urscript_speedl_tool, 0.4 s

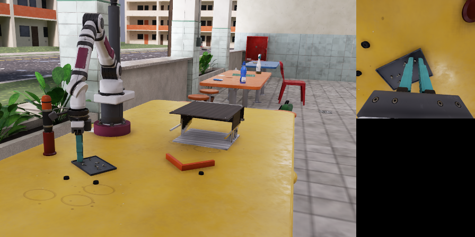R -330 410 1088, 0 100 0, -17 0 99, 12. Camera 1193, 1 23 97, 100 -3 0

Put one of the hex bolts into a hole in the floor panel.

speedl(in_tool([0.002, -0.001, 0.016, 0.00, 0.00, 0.04]), a=5)
rq_move(216)
